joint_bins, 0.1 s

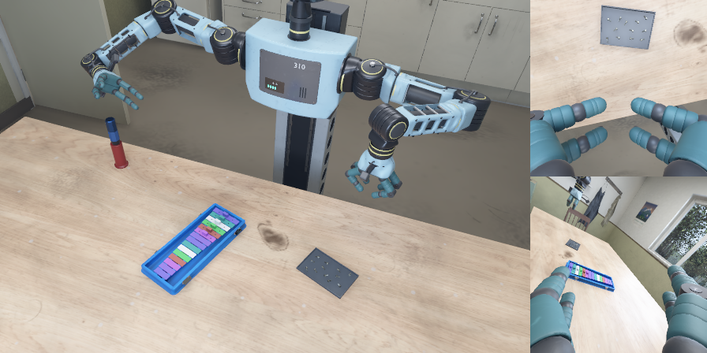R joints 66 110 -93 86 10 87 120, 356 -464 292, 50 87 -2, 71 -39 58, 112, tips 19 -66 131, 19 66 131, -19 66 131, -19 -66 131. L joints 73 87 -60 126 -83 101 -61, 363 339 231, 0 0 -100, -18 -98 0, 23, tips 19 20 109, 19 -20 109, -19 -20 109, -19 20 109. Torso joints 662. Base. Camera 1201 403 987, -68 -29 -67, -42 91 3

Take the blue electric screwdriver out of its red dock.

120 138 130 129 137 123 148 255 128 128 128 128 128 128 128 128 128 128 128 128 128 128 128 128 128 128 128 53 128 128 128 128 128 128 128 128 128 128 128 128 128 128 128 128
